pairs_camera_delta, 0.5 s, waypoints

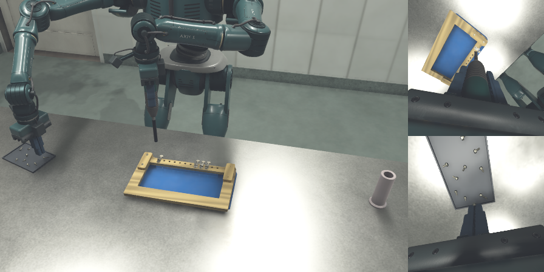R -529 47 1229, 2 80 59, 48 -53 70, 2. L -150 -108 1087, 1 79 61, -18 -60 78, 36. Base. Camera 832, 0 -80 -61

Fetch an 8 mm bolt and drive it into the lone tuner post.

R: position x=+66 y=-8 z=-5 rotation rx=-12.0 ry=-21.1 rz=-27.0 grip=-2 | L: position x=+0 y=-1 z=+0 grip=-35 | base forward=+0 left=+0 turn_left=+0.0
